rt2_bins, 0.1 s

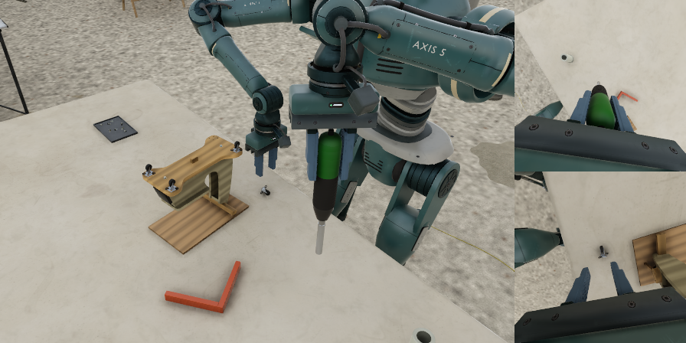R 287 -163 81, 1 -2 -100, 99 12 0, 38. L 510 264 424, 7 12 -99, 82 -58 -1, 34. Base. Camera 896 612 800, -48 -64 -60, -80 60 0

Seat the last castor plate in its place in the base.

0 129 130 122 129 129 131 160 128 128 128 128 128 128 255 128 128 128
